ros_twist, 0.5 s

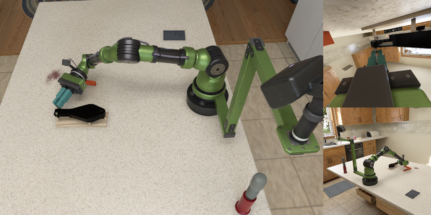R 587 35 76, 49 85 -19, -87 50 0, 8. Camera 249 765 891, -5 -64 -77, -100 8 0

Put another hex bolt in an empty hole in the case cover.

twist: {linear: {x: -0.001, y: 0.001, z: -0.017}, angular: {x: 0.00, y: 0.00, z: 0.00}}
gripper: {position: 0.000}
